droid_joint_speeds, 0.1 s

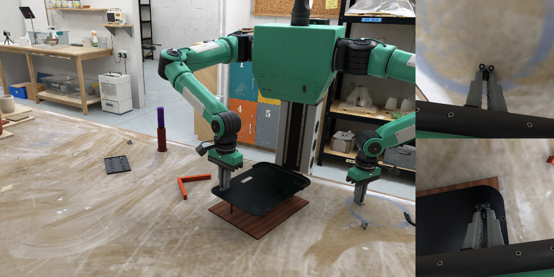R joints 87 16 -108 81 -90 71 82, 624 -26 98, 0 0 -100, -27 -96 0, 8. L joints 72 75 -115 128 -124 62 122, 343 356 17, 0 0 -100, 86 -52 0, 8. Torso joints 659. Base. Camera 1474 408 650, -80 -47 -38, -51 86 1

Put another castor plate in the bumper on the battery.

[0.00, -0.02, 0.00, 0.00, 0.00, 0.00, 0.01, 0.80, 0.00, 0.00, 0.00, 0.00, 0.00, 0.00, 0.00, 0.93, 0.000, 0.000, 0.000, 0.00]
